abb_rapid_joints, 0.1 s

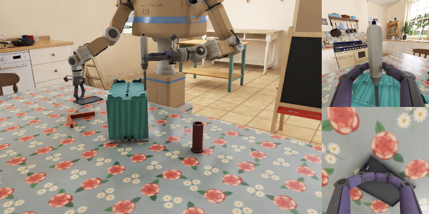R joints 37 -11 30 41 54 -59 81, 415 -321 13, 0 0 -100, -87 -49 0, 0, tips 0 -8 129, 0 6 129. L joints -10 28 6 107 -30 7 119, 464 264 322, 84 -54 -1, -54 -84 0, 23, tips 0 21 145, 0 -19 146. Torso joints 635. Base. Camera 1268 1015 494, -72 -61 -33, -64 77 -1
T_ROB_R: MoveAbsJ [36.5,-10.5,30.2,41.4,54.2,-58.7,80.6], vmax, fine, tool0;
T_ROB_R: g_MoveTo 0.0;
T_ROB_R: Set_thumb [0.0,-8.0,129.3];
T_ROB_R: Set_index [0.0,5.9,128.9];
T_ROB_L: MoveAbsJ [-10.2,28.3,6.3,107.4,-30.2,7.2,119.2], vmax, fine, tool0;
T_ROB_L: g_MoveTo 23.3;
T_ROB_L: Set_thumb [0.0,20.7,145.3];
T_ROB_L: Set_index [0.0,-19.1,145.9];
Set_torso [635.0];
Set_base [0.0,0.0,0.0];

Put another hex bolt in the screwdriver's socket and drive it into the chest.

T_ROB_R: Set_thumb [0.0,-4.0,126.4];
T_ROB_R: Set_index [0.0,0.3,125.5];
T_ROB_L: MoveAbsJ [-10.3,28.3,6.1,106.9,-30.4,7.2,119.0], vmax, fine, tool0;
T_ROB_L: g_MoveTo 8.4;
T_ROB_L: Set_thumb [0.0,-6.1,132.9];
T_ROB_L: Set_index [0.0,18.6,125.4];
